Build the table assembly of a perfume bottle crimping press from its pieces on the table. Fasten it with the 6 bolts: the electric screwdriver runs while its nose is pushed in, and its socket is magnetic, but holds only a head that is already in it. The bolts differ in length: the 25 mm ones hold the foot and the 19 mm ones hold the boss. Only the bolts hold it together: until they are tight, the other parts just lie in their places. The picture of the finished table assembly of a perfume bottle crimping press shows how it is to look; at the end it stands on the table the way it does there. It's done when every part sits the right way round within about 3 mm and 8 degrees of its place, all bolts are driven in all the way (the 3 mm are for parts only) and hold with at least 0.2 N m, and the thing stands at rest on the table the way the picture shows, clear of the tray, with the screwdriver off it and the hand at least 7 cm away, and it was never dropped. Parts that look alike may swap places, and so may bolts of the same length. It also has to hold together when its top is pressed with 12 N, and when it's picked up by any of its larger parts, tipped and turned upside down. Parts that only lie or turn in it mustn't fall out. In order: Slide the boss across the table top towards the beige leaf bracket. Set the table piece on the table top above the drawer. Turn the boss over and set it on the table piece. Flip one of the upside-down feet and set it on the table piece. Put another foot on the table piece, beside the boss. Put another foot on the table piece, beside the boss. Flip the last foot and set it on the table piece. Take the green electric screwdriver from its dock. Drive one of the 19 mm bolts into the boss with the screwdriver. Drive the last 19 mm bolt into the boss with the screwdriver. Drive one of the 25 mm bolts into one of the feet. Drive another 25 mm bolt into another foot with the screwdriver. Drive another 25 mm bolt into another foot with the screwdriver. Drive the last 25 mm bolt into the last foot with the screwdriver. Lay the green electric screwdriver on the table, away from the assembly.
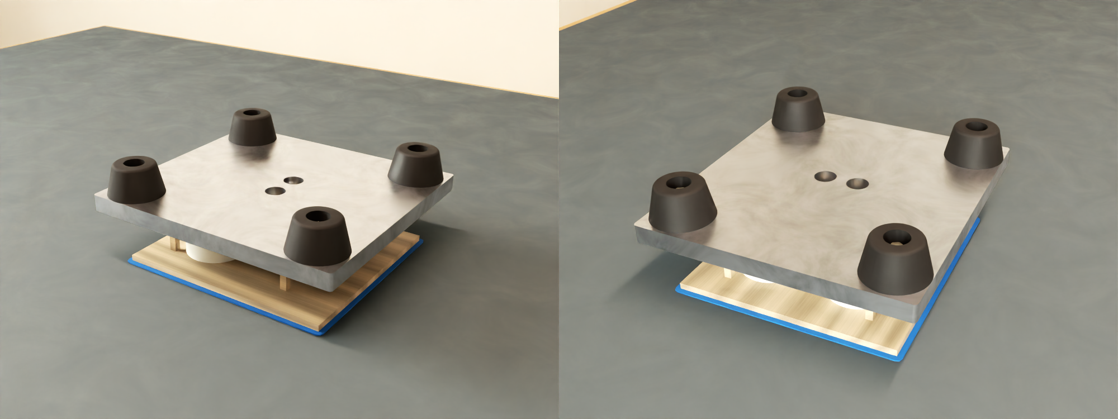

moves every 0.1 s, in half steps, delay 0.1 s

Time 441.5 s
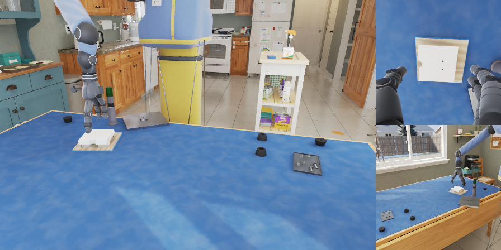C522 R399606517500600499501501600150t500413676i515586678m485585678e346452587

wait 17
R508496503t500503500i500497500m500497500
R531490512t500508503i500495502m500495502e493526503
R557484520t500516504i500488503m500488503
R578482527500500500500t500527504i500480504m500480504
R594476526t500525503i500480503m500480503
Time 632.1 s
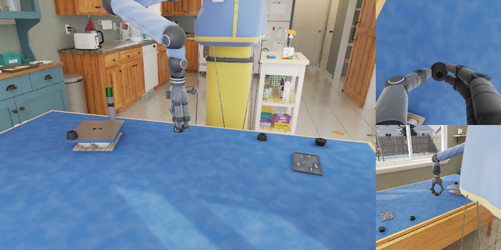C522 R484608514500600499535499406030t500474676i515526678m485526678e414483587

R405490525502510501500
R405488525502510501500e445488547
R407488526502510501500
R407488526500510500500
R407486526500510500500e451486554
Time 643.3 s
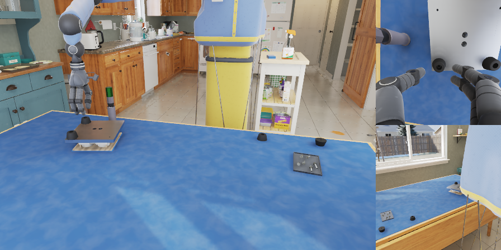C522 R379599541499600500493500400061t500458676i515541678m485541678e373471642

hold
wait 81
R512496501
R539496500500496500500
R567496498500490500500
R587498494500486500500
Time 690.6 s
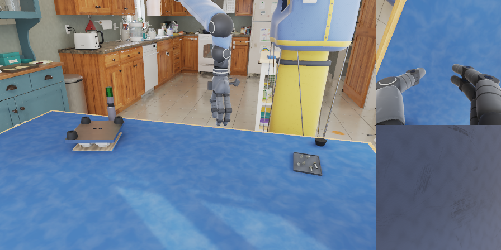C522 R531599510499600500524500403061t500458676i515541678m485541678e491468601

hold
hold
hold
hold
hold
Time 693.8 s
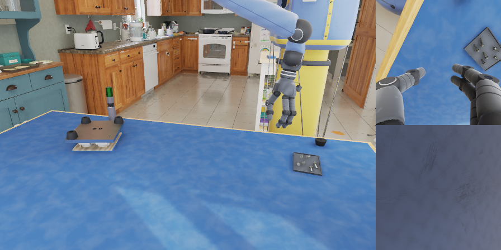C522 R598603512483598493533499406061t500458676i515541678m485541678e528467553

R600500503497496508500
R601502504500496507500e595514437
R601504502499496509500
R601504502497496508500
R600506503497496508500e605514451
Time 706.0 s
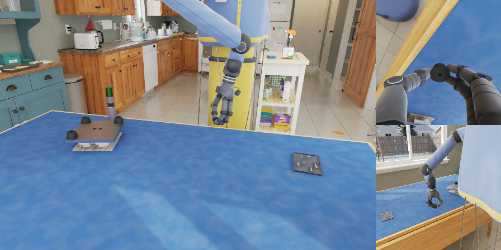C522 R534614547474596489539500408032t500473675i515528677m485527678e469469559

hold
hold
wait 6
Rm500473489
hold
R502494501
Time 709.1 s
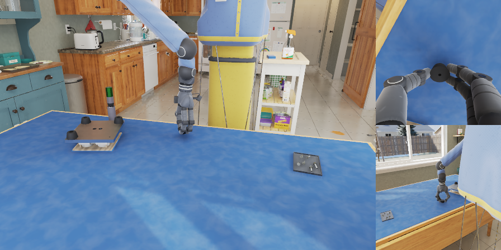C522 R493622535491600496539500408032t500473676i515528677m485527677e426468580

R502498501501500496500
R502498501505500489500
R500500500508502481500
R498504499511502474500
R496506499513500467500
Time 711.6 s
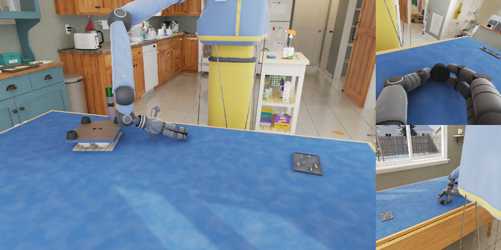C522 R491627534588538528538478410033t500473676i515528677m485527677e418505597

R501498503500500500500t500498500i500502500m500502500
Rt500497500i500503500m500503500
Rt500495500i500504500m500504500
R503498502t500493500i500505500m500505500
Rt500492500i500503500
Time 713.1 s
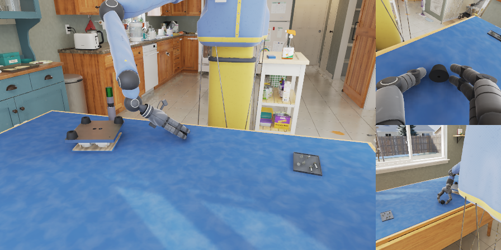C522 R492625534573565519539484409057t500457677i515537678m485537678e406493603

R507492505492504536500t500495501e495458494
R508492503492504536500t500496501
R506492502495504535500t500501500
R506492502495502535500t500506499
R506492502494502537500t500507499
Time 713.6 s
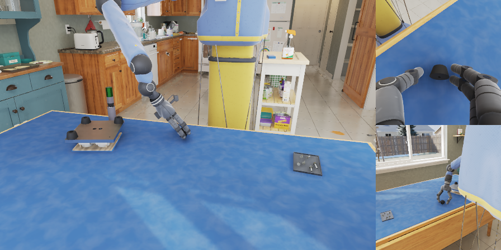C522 R492625535549586513539492408061t500455677i515538678m485538678e406483600

R508492503492502536500e523466467
R509492504492502536500
R508494503489502536500
R508496503489500536500t500501500
R509498504491500535500
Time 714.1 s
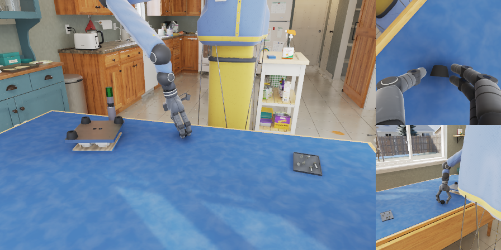C522 R493625535519598504539497408056t500460677i515538678m485538678e413475592

R511498502488500535500e553484451
R511498502488500535500
R511498502488500535500
R509498504489500534500
R507498505491502530500
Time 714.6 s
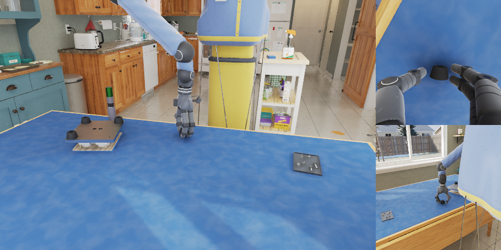C522 R493625535488599493539499408055t500460677i515538678m485538678e427472579

R508500503493502524500
R508500503496500517500e536518479
hold
R502498501499500504500
R502496501
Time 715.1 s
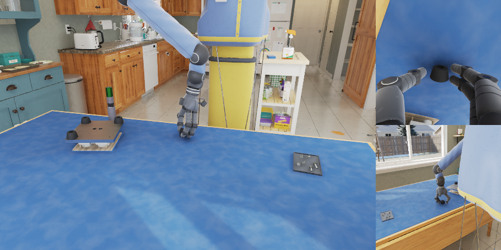C522 R494625535476597490539500408055t500460677i515538678m485538678e435474574

Rt500506500i500495500m500495500
Rt500512500i500489500m500489500
Rt500512500i500489500m500489500
Rt500512500i500489500m500489500
Rt500499500i500489500m500501500
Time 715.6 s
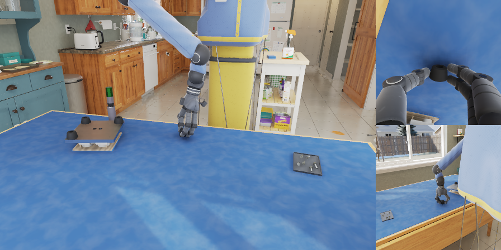C522 R494625535475596490539500408037t500470677i515528678m485530678e436474574

Rt500508497i500496499m500494498
Rt500521492i500487495m500485495
Rt500533486i500482492m500477492
Rt500531486i500478491m500477492
Rt500528488i500471490m500483495
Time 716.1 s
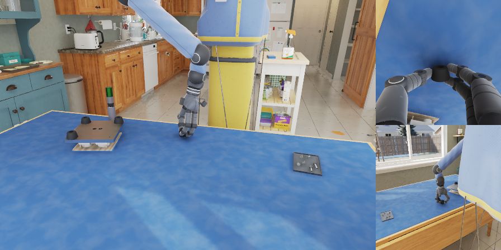C522 R494625535475596490539500408025t500478675i515530678m485519675e436474574

Ri500468489m500488497
Ri500467488m500490498
Rm500490497
hold
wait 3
R502496501502500494500
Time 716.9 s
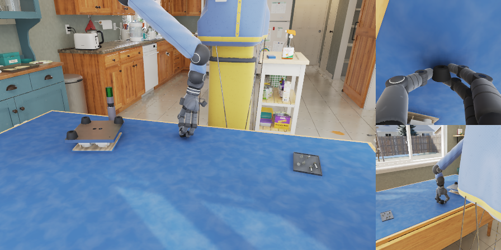C522 R494625535475596490539500408024t500478675i515530678m485518675e436474574

R500494500506500485500i500467487m500491497
R496492499510500475500
R496492499513500470500
R496492499514500466500
R497490498515500464500
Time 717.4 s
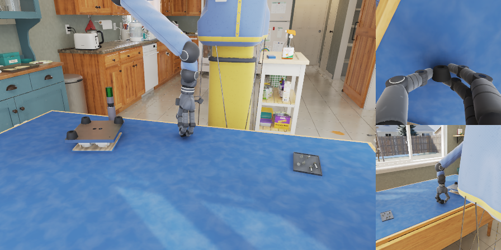C522 R494624535494600498539501408024t500478675i515530678m485518676e422474584

R496492499513500463500
R496494499511500464500e451514546
R496496499509498462500t500525489
R496496499507498461500i500466486
R494500501507498461500m500492497
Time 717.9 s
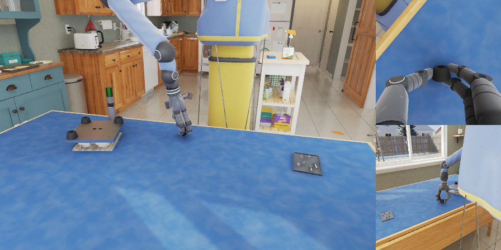C522 R493623535526596509540498408024t500478675i515530678m485518675e409478596

R496498499506498460500
R496500499504498462500
R496500499504498462500
R496502499506498463500m500493498
R497504501506496463500e505540506
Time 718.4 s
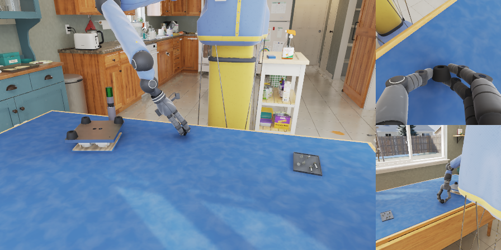C522 R492623535557581515540489409023t500478675i515530678m485517675e404488604

R498504499506496463500
R497506501506496463500
R497506501506494463500
R499508502505494465500
R500508500504496469500
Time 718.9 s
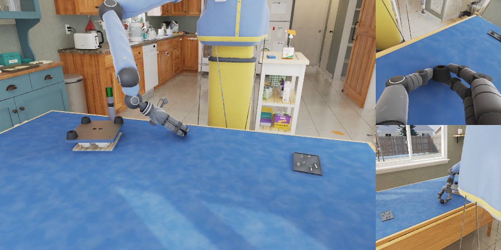C522 R491624535579557523539481410023t500478675i515530678m485517675e409499603

R502506501504496476500i500465485
R502506501505496482500m500494498
R503508499506496485500t500523490i500469488
R501508498505498489500t500512496i500483495m500497499
Rt500499500i500500501m500501500
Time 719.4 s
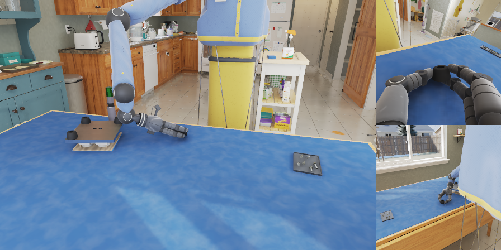C522 R491626534588539528538478410023t500478675i515530678m485517675e418506597

R502500504500500500500t500499500i500502500m500502500
Rt500498500i500503500m500503500
Rt500497499i500503499m500505500
Rt500490501i500508500m500515502
Rt500488501i500508500m500520503
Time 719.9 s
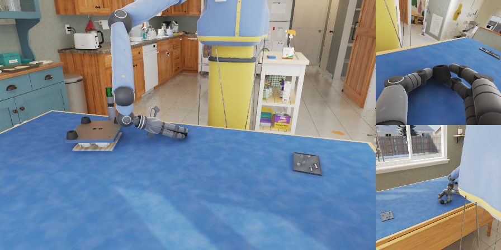C522 R491627534588538528538477410030t500474675i515534678m485519675e418506597

Ri500504500m500520503
Rt500493501i500498499m500509501
Rt500493501m500502500
R502496504498500506500t500492501i500499500m500499500
R502490504497502515500t500491501
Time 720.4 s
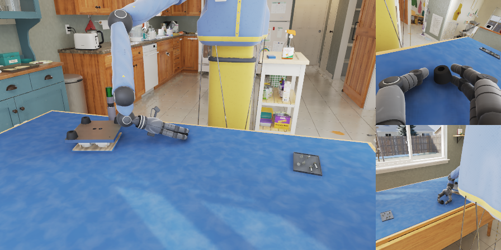C522 R491626534588538528538478410050t500465676i515537678m485538678e418506598

R504486505494504523500t500490501i500503500m500501500
R504482505494506530500t500492501i500502500
R505480503493506534500t500496500i500504500m500504500
R506480502492506536500t500501500e465452515
R506480502491506535500t500502500i500503500m500503500
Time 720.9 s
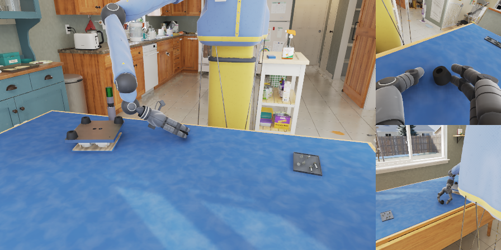C522 R492624535577560522539483409064t500454677i515540678m485540678e406495604

R506480502492504533500
R508482503493504534500
R508486503492504536500
R507488505492502536500
R506488502492502536500e511462476
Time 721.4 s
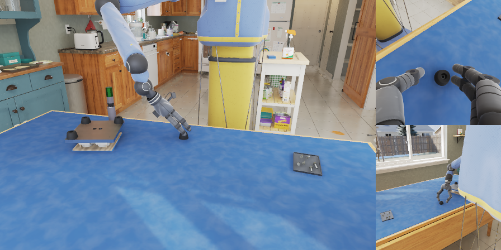C522 R492621535555582513539489409064t500456677i515542678m485542678e403485604

R508488503492502536500
R509486501492502536500
R508490506493502534500
R508490503493502534500
R508490503493502534500e542472453
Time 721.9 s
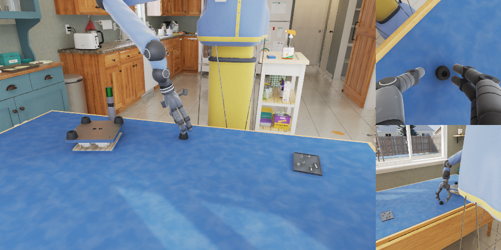C522 R493619535527596506540495408064t500456677i515542678m485542678e408477596

R511488502493502534500
R509490504493500532500
R506492502495500525500
R503496502497500515500
R503498502
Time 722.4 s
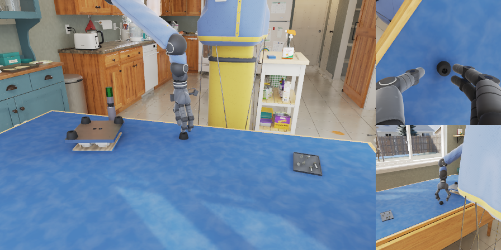C522 R493617535501600500539499408064t500456677i515542678m485542678e418472587

R501498503501500503500
hold
hold
hold
hold
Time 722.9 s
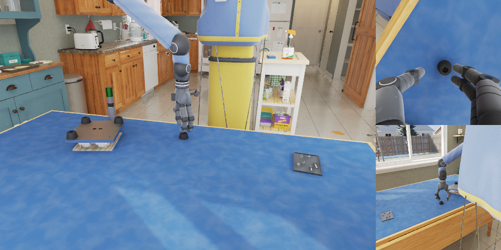C522 R493618535499600500539500408064t500456677i515542678m485542678e418472586

hold
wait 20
R505502493
R508508481
R508520478t500502500i500499500m500499500
R506530485t500505499i500497500m500497500
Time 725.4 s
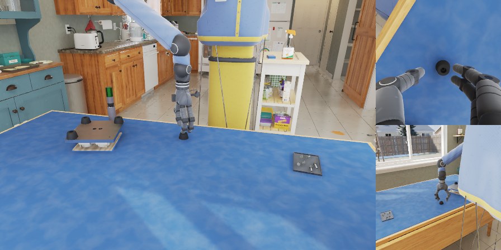C522 R494619532499600500539500408064t500456677i515542678m485542678e421474584

R500532493t500508499i500494500m500495500e511522495
R501524498t500508498i500493499m500494499
R502514501t500507499i500493499m500493499
Rt500498501i500500501m500499500
Ri500502501
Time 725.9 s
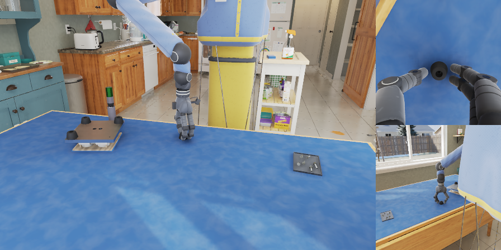C522 R494626531499600500539500408047t500466675i515535677m485535677e423477583

Rt500502501i500497501m500498501
Rt500511501i500488500m500489501
Rt500512500
Rt500512500i500487500m500488500
Rt500501499i500499499m500499499
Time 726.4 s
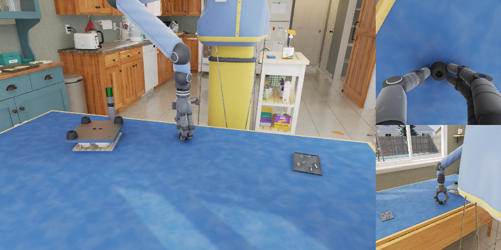C522 R494626531499600500539500408033t500472677i515527679m485527678e423477583

Rt500503499i500498499m500499499
Rt500506497i500495497m500498498
Rt500508497m500496499
Rt500508498i500493498m500495499
hold
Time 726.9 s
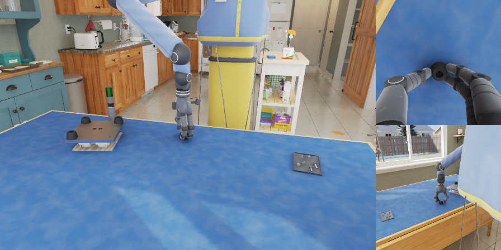C522 R494626531499600500539500408031t500473676i515527678m485526678e423477583

hold
hold
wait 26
R502492501
R502470501
R494448498500502500500e487468505
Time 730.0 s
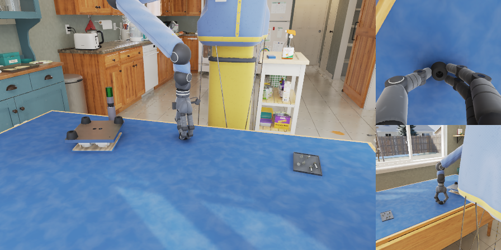C522 R494625531499600500539500408030t500474677i515527678m485525678e422476584

R466444489500506500500
R436452480500508500500
R416466474500508500500
R407472470500510500500e466478528
R405476469502510501500
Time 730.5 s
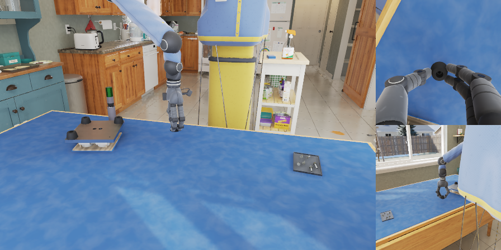C522 R479614526500600499534500406030t500474677i515527678m485525678e413467590

R407474470500510500500
R406476474500510500500e470488526
R404474473499512502500
R406472471499512502500i500493498
R407470470499510502500e484486516
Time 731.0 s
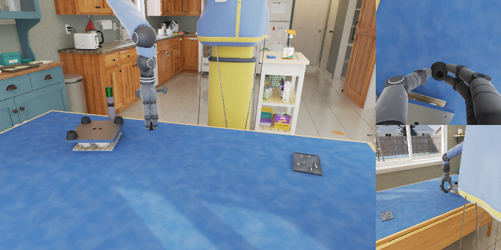C522 R453608518500600500524500403030t500474677i515527678m485525678e405463598

R407474470499510502500
R408476468499510502500
R407478470502510501500e499498502
R407476470502510501500
R408474468499510502500
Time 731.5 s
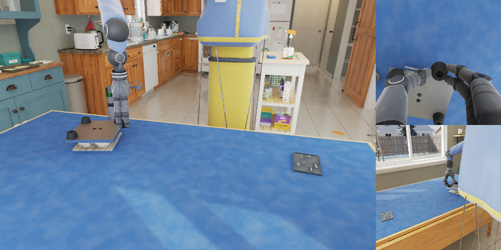C522 R427602509500600501515501401030t500474677i515527678m485525678e402460600

R411474470499512502500e508500491
R420488479499510502500
R435502482499506502500
R464524492499504502500
R491532496
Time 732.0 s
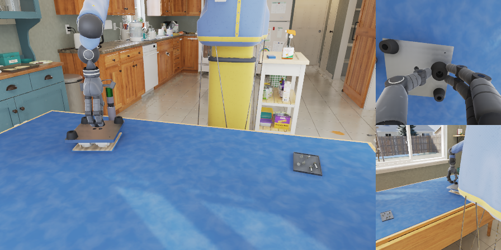C522 R405600502500600500507500400030t500474677i515527678m485525678e403462599

R503524499
Rm500496499
hold
hold
hold
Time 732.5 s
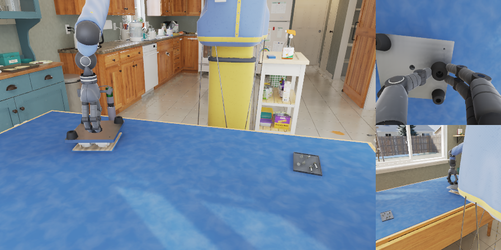C522 R405604502500600500506500400030t500474677i515527678m485525678e404464599

hold
hold
hold
hold
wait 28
R519500501
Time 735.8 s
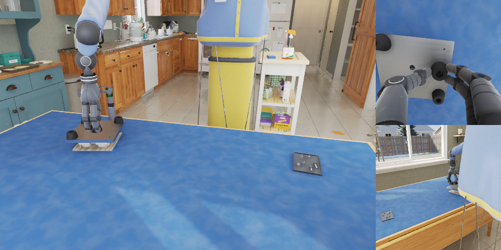C522 R405605502499600500506500400030t500474677i515527678m485525678e404464599

R544506496e522510479
R559510495
R561510493
R546516497
R523514499
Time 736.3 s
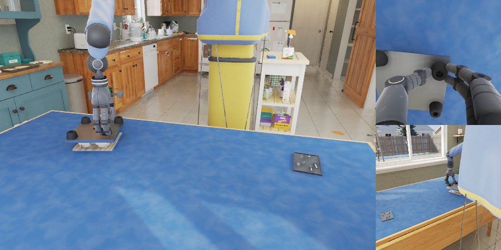C522 R417608500499600500506500400030t500474677i515527678m485525678e408466595

R507512505
hold
R502496501
hold
hold
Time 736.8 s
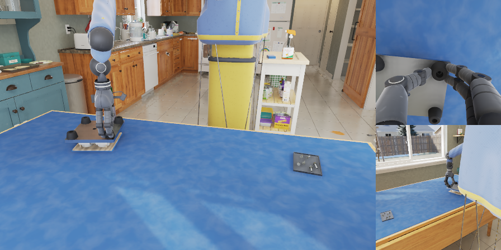C522 R418610500499600500506500400030t500474677i515527678m485525678e408468595

hold
hold
Rt500508497
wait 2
Rt500507498i500492498
hold
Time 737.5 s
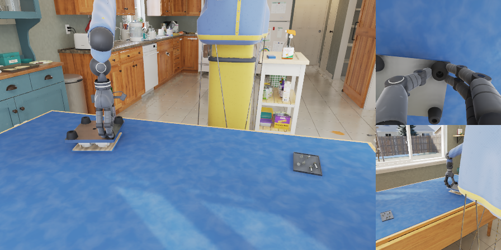C522 R418610500499600500506500400030t500474676i515527678m485525678e408468595

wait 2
R503498499
R503500499
R504500501
R503500499
Ri500493498
R502498501t500503499i500497499m500498499
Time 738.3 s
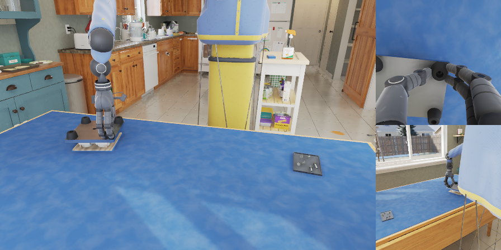C522 R418611500500600500506500400030t500474676i515527678m485525678e409468594

Rt500499500i500501500m500501500
Rt500498500i500502500m500502500
Rt500497500i500503500m500503500
Rt500496500i500504500m500504500
Rt500491500i500509500m500509500
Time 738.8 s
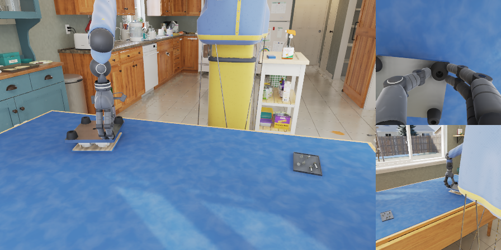C522 R418611500500600500506500400036t500470676i515530678m485528678e409469594

Ri500507500
Rt500494500
hold
hold
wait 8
R503488502t500498500i500502500m500502500
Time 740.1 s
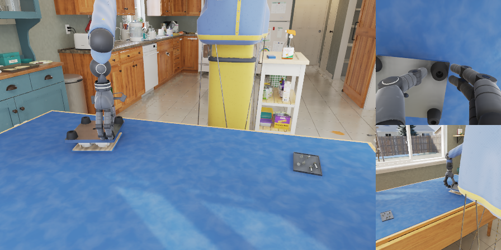C522 R418611500499600500506500400052t500462676i515537678m485536678e409468594

R503470502
R503450502t500495500i500505500m500505500
R502438504i500504500
R502448504
R504472501
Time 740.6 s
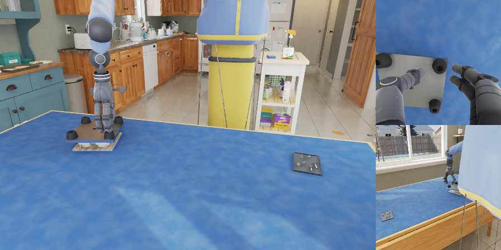C522 R418600500499600499506499400061t500458676i515541678m485541678e405462597

hold
hold
R502498501
hold
hold
hold
